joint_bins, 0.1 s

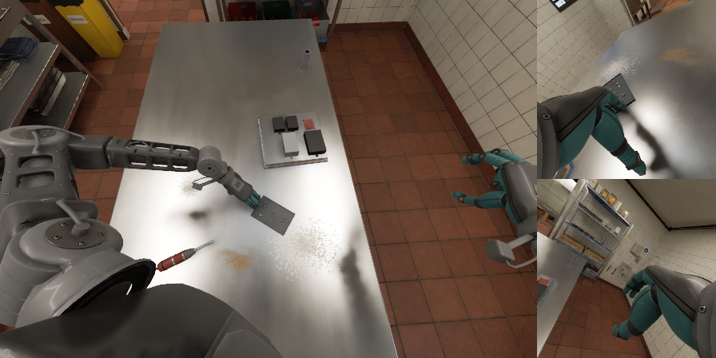R joints 96 78 -92 125 48 -37 51, 569 -244 1106, 47 17 -87, 81 30 50, 62, tips 15 8 125, 24 85 125, 6 85 126, -10 40 66. L joints 26 78 -63 126 86 -44 -52, 310 222 780, 1 4 -100, -5 100 4, 96, tips 15 12 123, 21 -104 125, 4 -109 124, -13 -107 122. Torso joints 324. Base. Head 34 68. Camera 208 30 1463, 31 21 -93, 56 -83 0

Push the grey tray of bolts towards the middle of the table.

128 128 128 128 128 128 128 166 128 128 128 128 128 128 128 128 128 128 128 128 128 132 129 126 135 128 120 236 128 128 128 128 128 128 127 127 128 128 128 128 128 128 128 128 128 128
